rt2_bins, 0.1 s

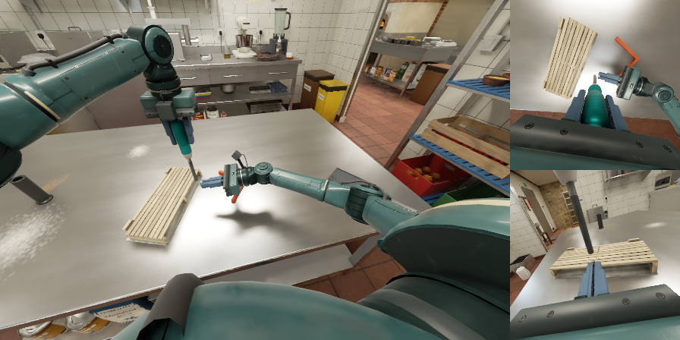R 548 -11 93, 27 95 -16, 96 -27 0, 2. L 554 13 275, 1 0 -100, -27 -96 0, 35. Base. Head -21 42. Camera 108 -30 523, 69 -26 -67, -35 -93 0

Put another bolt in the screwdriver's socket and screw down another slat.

0 128 128 128 128 128 128 255 128 128 128 128 128 128 255 128 128 128 128 128
